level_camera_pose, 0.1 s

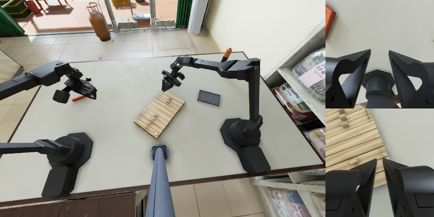R 8 587 481, -48 78 -42, -60 6 80, 11. L -385 502 360, 0 100 1, 92 1 -39, 34. Head -6 60. Camera 652, 0 87 50, 100 0 0
R502647370452578458440506580011 L404626340500600501592501461034 E500500

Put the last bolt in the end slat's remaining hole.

R511646369460584463456517588011 L404626340500600501592501460033
